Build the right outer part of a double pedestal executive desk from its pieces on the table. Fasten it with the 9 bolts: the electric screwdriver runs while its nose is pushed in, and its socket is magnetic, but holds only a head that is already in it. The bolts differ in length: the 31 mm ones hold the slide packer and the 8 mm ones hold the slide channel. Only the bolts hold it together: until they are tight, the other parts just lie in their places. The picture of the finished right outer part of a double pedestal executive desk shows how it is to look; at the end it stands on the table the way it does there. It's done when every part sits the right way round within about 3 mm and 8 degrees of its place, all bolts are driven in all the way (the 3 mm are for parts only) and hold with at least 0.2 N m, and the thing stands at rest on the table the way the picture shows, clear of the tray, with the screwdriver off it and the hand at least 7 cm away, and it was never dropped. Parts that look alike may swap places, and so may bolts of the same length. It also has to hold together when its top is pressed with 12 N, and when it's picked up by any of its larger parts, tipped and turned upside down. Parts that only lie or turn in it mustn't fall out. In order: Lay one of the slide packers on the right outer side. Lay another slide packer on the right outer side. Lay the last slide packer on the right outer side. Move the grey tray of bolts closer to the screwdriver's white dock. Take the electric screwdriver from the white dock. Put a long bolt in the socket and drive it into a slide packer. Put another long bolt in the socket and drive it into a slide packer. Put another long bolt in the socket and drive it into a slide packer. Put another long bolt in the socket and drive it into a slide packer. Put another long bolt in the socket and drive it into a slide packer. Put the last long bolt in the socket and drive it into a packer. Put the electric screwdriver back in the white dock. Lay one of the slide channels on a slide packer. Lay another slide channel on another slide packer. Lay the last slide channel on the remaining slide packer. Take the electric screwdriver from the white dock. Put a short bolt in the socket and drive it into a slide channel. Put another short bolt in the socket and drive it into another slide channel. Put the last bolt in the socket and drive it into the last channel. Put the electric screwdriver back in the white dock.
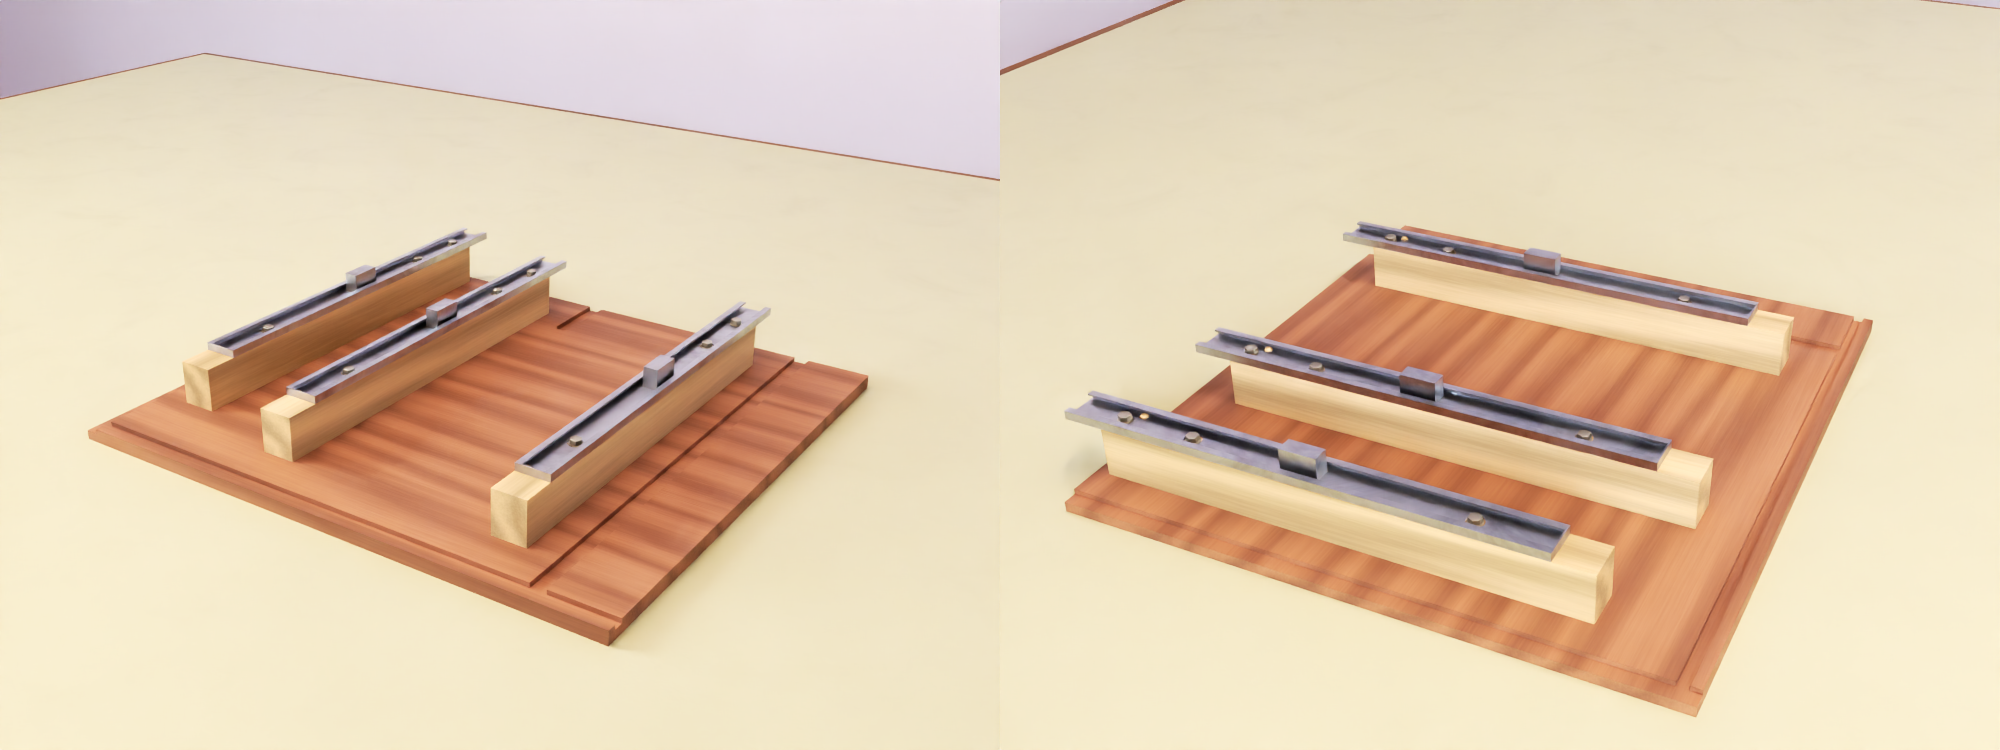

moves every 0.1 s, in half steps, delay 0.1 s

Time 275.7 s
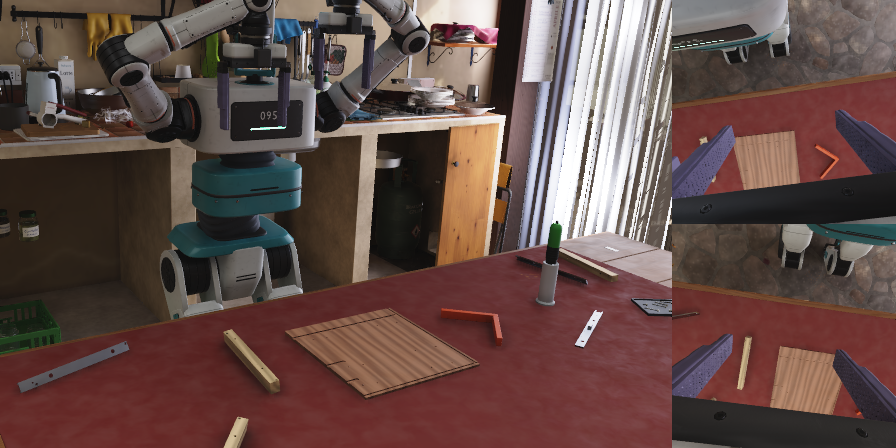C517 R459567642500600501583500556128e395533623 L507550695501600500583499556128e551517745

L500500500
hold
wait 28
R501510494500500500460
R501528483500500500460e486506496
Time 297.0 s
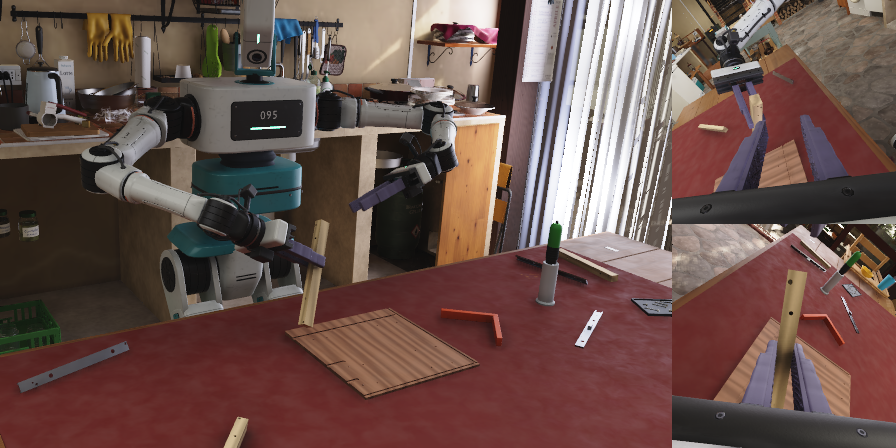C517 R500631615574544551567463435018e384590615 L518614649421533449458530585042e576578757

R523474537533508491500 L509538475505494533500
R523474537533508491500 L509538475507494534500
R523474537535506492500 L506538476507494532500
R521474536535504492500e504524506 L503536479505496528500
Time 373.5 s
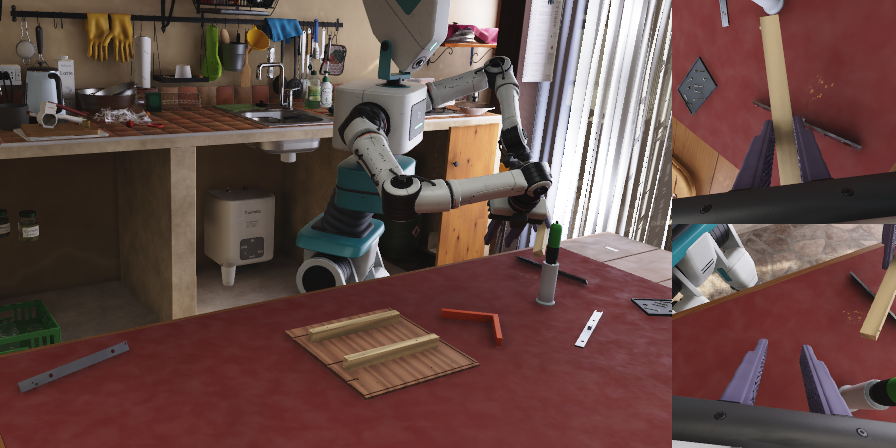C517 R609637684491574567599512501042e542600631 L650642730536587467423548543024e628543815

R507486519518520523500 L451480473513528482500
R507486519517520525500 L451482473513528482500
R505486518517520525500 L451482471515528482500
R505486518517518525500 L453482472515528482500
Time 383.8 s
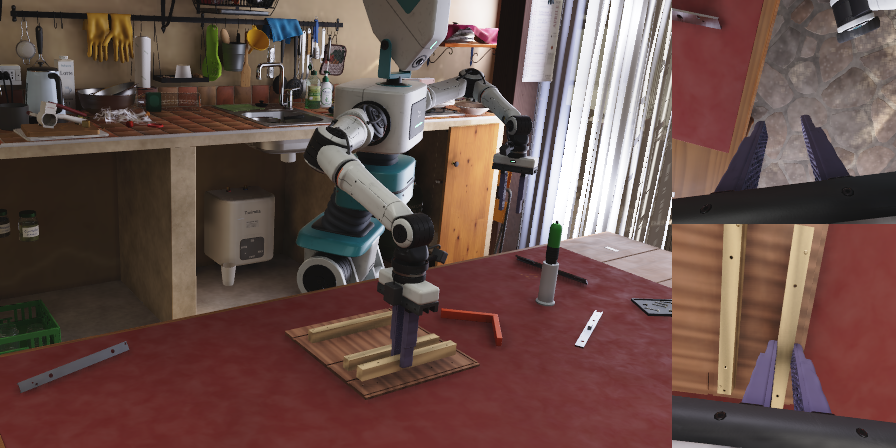C517 R541666568501600500554500416018e500575626 L645649798500600501414500551044e616559864

R500510500 L500500500
R500506500
R500502500
hold
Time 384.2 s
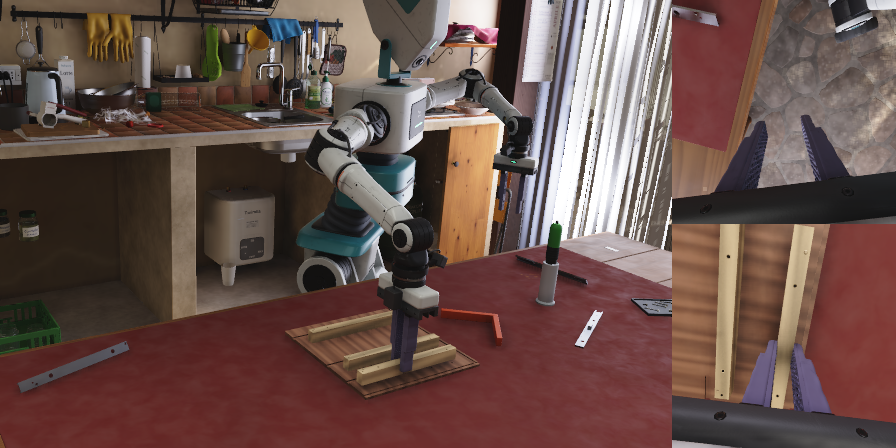C517 R541668568501600500554500416018e501575626 L645649798500600501414500551044e616559863

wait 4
R500500500
hold
hold
R500504500
R502508501
R501510503502500501500
R500508500
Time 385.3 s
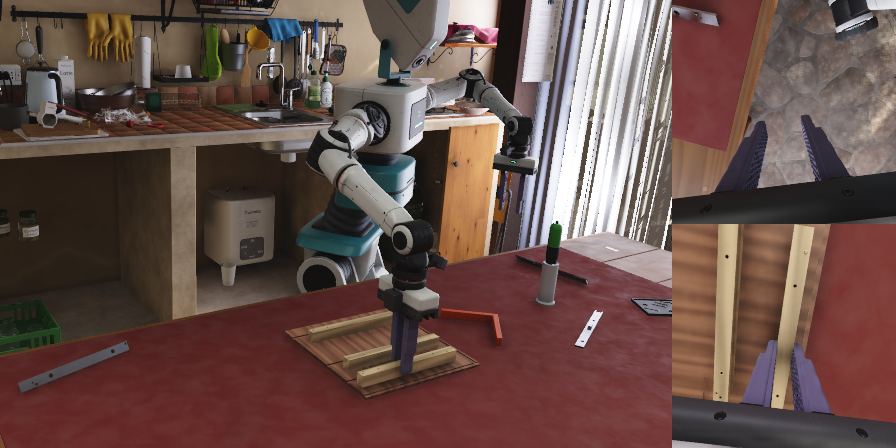C517 R541669568500600501554500416018e501576625 L645649798500600501414500551044e616559863

R501504498
R500504500
hold
R502504501
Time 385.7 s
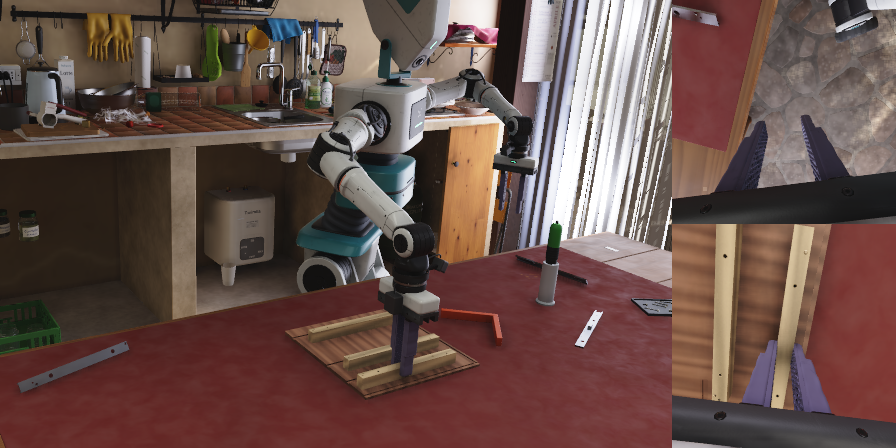C517 R542670568500600501554501416018e502577625 L645649799500600501414500551044e616559863

R500506500
R500506500
R500506500
hold
R500504500
hold
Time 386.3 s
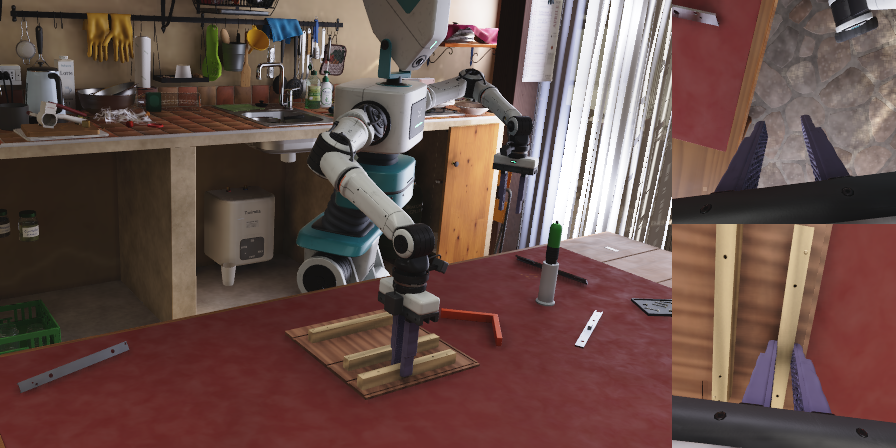C517 R542670568500600501554500416018e502577625 L645649799500600501414500551044e616559863

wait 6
R498502499
hold
R496502498
hold
R499504497500498500500
R501504498
R497504501500500500500
hold
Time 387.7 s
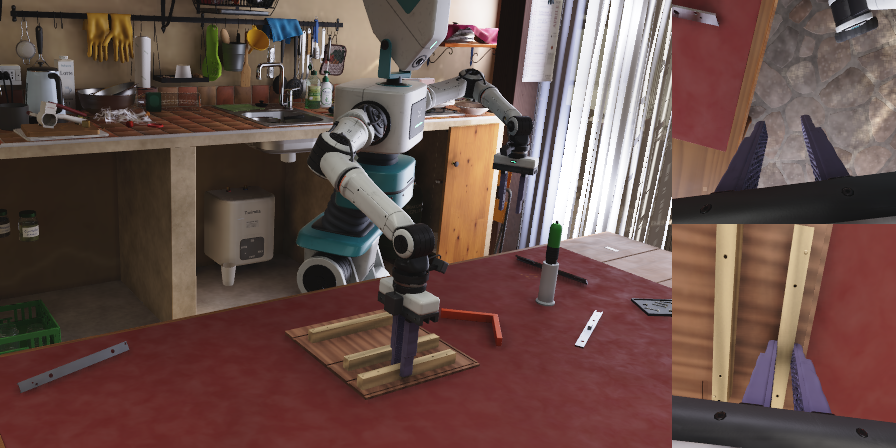C517 R542670568500600501554500416018e502577625 L645649799500600501414500551044e616559863

R497504497
R499504497
R500504500
R500504500500502500500
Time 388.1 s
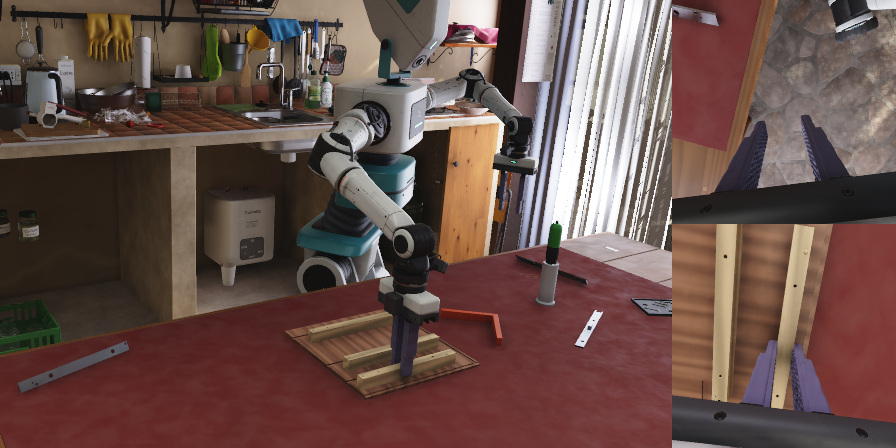C517 R542670568500600501554501416018e502577625 L645649799500600501414500551044e616559863

R498508499500500500500
L500500500
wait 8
R499506497
R499504497
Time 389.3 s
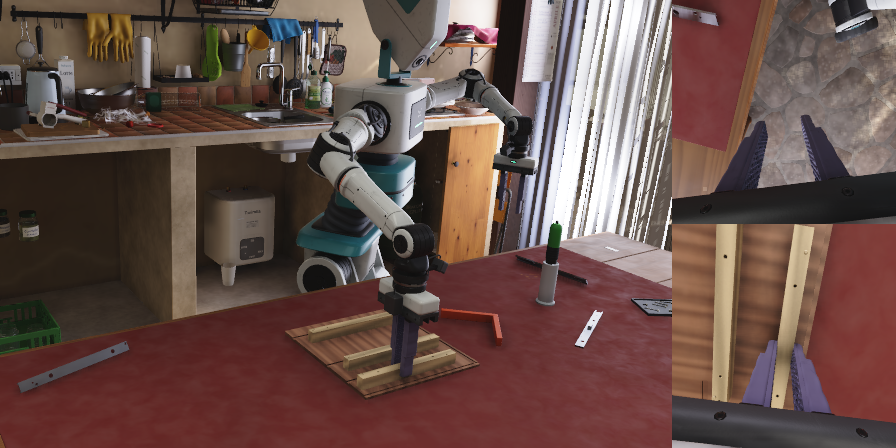C517 R542670568500600501554501416018e502577625 L645649799500600501414500551044e616559863

R497504497
R495504496
hold
R499504497500498500500
hold
R497504501500500500500
R496504500
R497504497
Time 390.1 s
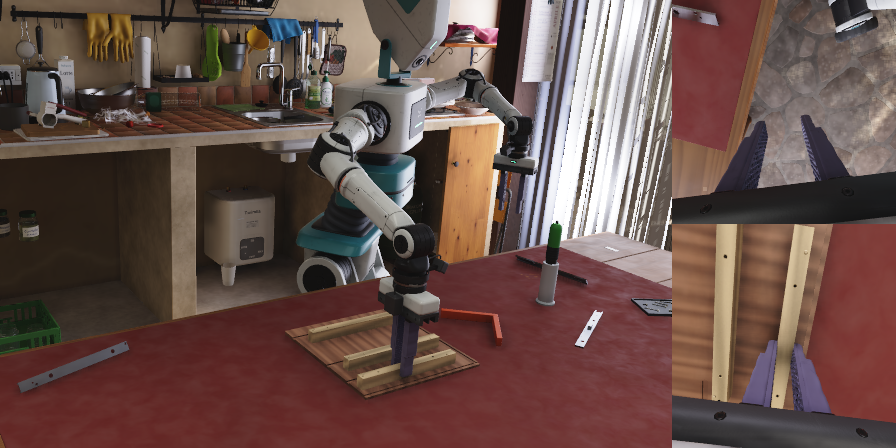C517 R542670568500600501554500416018e502577625 L645649799500600501414500551044e616559863

hold
R500504500
R499504502500502500500
R499506502500500500500
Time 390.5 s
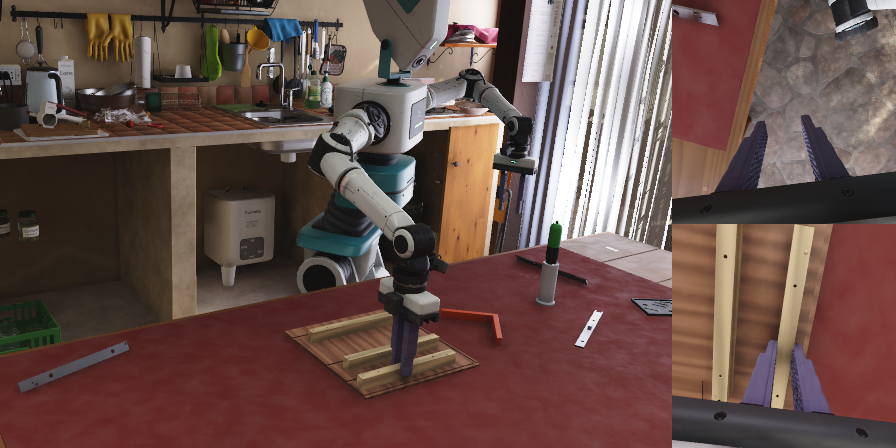C517 R542670568500600501554501416018e502577625 L645649799500600501414500551044e616559863

R498508499
hold
R498506499
hold
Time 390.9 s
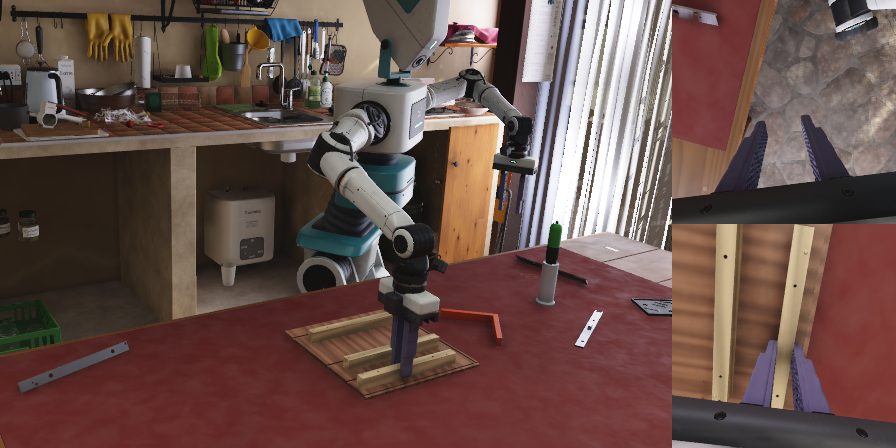C517 R542670568500600501554501416018e502577625 L645649799500600501414500551044e616559863

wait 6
R498504499
R497502497
hold
hold
R499502497500498500500
hold
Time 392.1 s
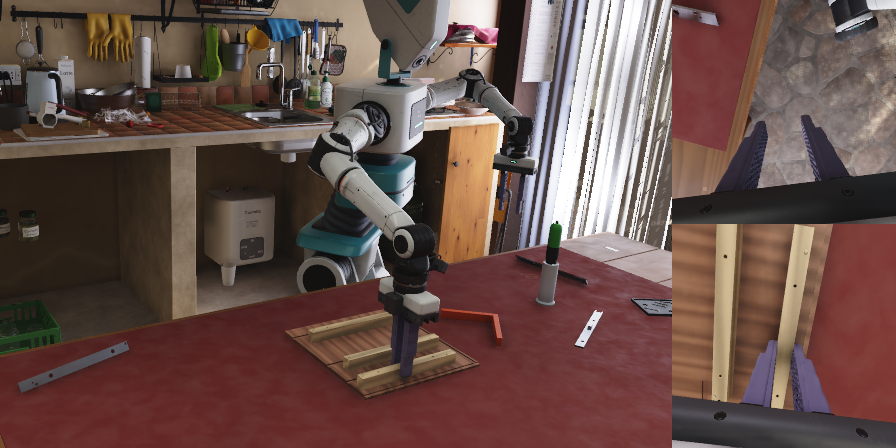C517 R542670568500600501554501416018e502577625 L645649799500600501414500551044e616559863

R498502499500500500500
R496502500
R497502497
R497502497500498500500
